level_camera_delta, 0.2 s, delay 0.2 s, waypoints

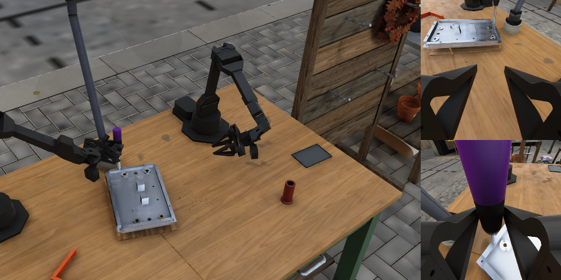R -255 1261 1507, 50 38 78, 84 0 -54, 31. L 107 1281 1536, -85 51 -10, -12 0 99, 40. Camera 2194, 4 63 78, 100 -7 0

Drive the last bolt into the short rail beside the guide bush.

R500498500500501500490 L500500499500501502500
